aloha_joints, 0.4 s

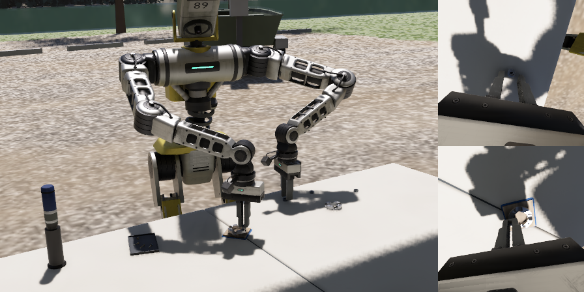R joints 70 4 -97 60 -104 74 96, 488 1 798, 0 -1 -100, -60 -80 0, 7. L joints 65 58 -109 122 -125 65 -16, 293 224 780, 0 0 -100, -100 0 0, 28. Torso joints 443. Base. Camera 1839 -477 1435, -92 28 -27, 30 95 -3
[1.139, 1.019, -1.896, 2.128, -2.178, 1.140, -0.282, 0.26, 1.224, 0.073, -1.687, 1.051, -1.810, 1.286, 1.674, 0.06, 0.443, 0.000, 0.000, 0.000]

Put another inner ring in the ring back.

[1.118, 1.001, -1.899, 2.091, -2.190, 1.118, -0.286, 0.07, 1.215, 0.070, -1.689, 1.038, -1.813, 1.278, 1.667, 0.00, 0.443, 0.000, 0.000, 0.000]
